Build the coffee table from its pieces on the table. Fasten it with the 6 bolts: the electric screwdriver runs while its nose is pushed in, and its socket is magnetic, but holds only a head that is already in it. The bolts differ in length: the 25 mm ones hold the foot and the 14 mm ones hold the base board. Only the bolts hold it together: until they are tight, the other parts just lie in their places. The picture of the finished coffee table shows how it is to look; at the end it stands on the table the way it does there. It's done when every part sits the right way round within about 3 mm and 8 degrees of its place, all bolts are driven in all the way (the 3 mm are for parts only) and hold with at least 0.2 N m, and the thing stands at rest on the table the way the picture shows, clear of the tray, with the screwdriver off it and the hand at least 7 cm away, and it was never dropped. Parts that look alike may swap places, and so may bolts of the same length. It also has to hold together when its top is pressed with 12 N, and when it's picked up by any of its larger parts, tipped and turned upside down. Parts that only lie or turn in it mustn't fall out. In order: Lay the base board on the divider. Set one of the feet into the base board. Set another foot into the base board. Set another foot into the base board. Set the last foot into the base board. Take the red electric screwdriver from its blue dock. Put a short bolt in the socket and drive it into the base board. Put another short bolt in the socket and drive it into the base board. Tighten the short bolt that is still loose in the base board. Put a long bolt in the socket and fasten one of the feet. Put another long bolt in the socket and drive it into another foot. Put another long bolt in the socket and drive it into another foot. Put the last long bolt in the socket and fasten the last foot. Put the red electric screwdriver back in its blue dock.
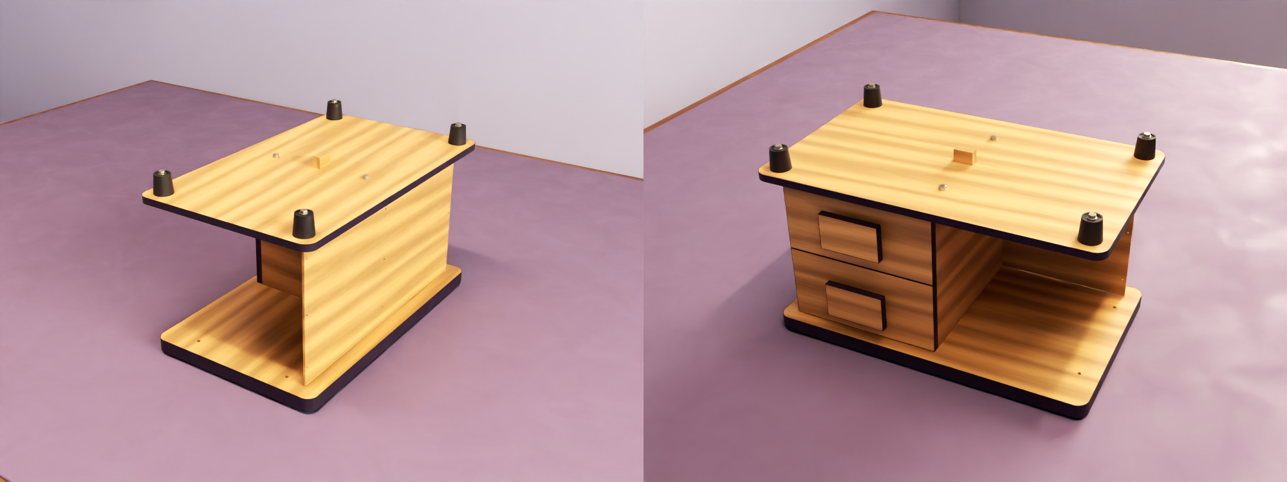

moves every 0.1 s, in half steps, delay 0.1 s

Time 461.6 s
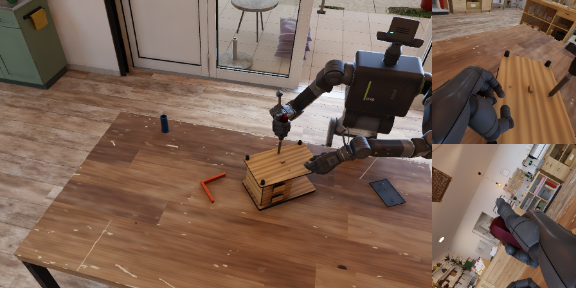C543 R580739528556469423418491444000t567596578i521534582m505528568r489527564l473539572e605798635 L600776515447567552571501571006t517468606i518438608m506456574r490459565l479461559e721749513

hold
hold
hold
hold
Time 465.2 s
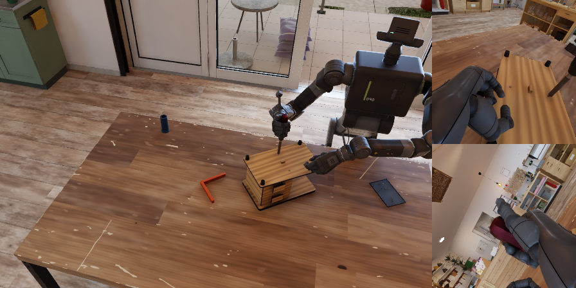C543 R580739528556469423418491444000t567596578i521534582m505528568r489527564l473539572e606799635 L599776515447567552571501571006t517468606i518438608m506456574r490459565l479461559e721749514

hold
hold
hold
hold
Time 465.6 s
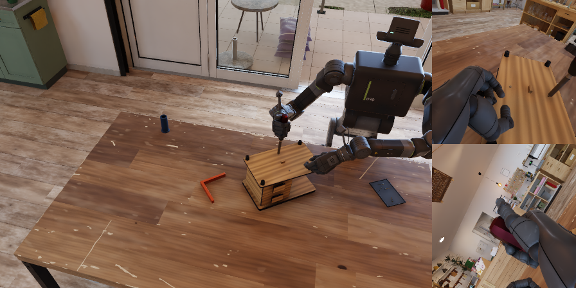C543 R580739528556469423418490444000t567596578i521534582m505528568r489527564l473539572e606799635 L600776515447567552571501571006t517468606i518438608m506456574r490459565l479461559e721749514

hold
hold
hold
hold
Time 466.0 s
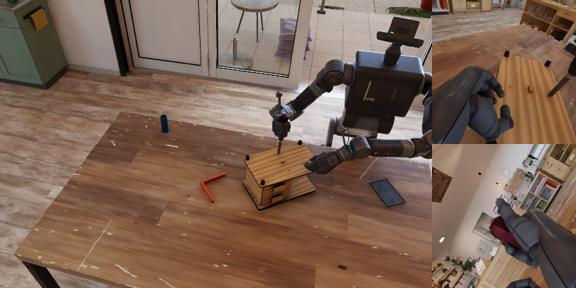C543 R580739528556469423418491444000t567596578i521534582m505528568r489527564l473539572e606799635 L600776515447567552571501571006t517468606i518438608m506456574r490459565l479461559e721749514

hold
hold
hold
hold
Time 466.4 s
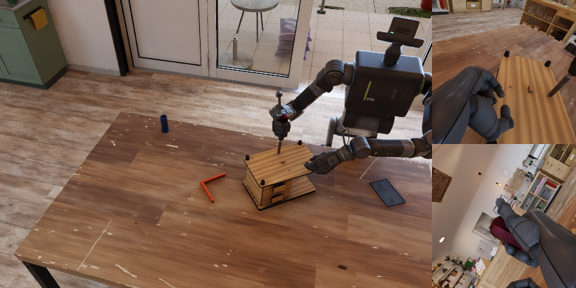C543 R580739528556469423418490444000t567596578i521534582m505528568r489527564l473539572e606799635 L600776515447567552571501571006t517468606i518438608m506456574r490459565l479461559e721749514

hold
hold
hold
hold
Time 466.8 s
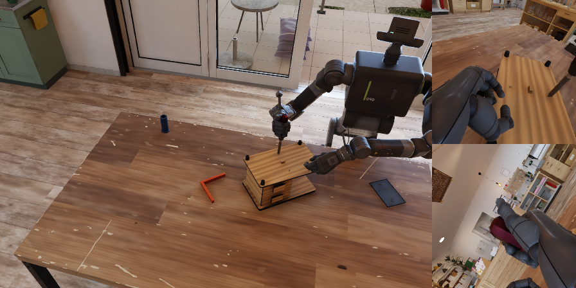C543 R580739528556469423418490444000t567596578i521534582m505528568r489527564l473539572e606799635 L600776515447567552571501571006t517468606i518438608m506456574r490459565l479461559e721749514

hold
hold
hold
hold
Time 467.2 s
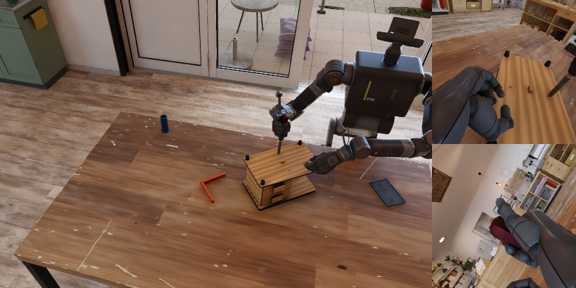C543 R580739528556469423418490444000t567596578i521534582m505528568r489527564l473539572e606799635 L600776515447567552571501571006t517468606i518438608m506456574r490459565l479461559e721749514

hold
hold
hold
hold
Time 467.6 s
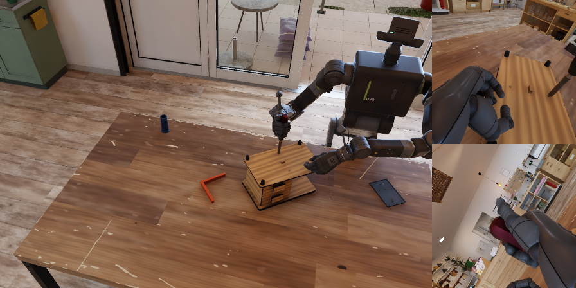C543 R580739528556469423418490444000t567596578i521534582m505528568r489527564l473539572e606799635 L600776515447567552571501571006t517468606i518438608m506456574r490459565l479461559e721749514

hold
hold
R502502502504500499500
R502506502
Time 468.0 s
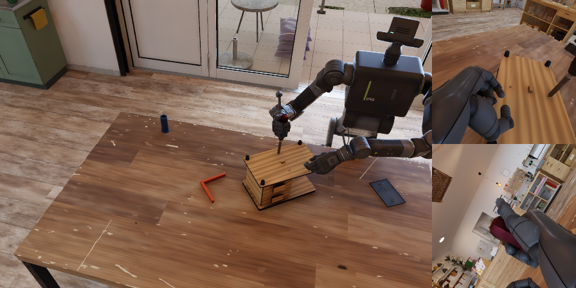C543 R580739528556469423418491444000t567596578i521534582m505528568r489527564l473539572e606799635 L600776515447567552571501571006t517468606i518438608m506456574r490459565l479461559e721749514

R502510502
R502512502504502499500
hold
hold
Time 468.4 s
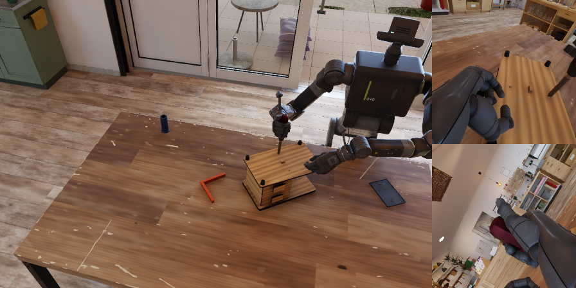C543 R580740528556470423418490444000t567596578i521534581m505528568r489527564l473539572e606799635 L600776515447567552571501571006t517468606i518438608m506456574r490459565l479461559e721749514

hold
hold
hold
hold
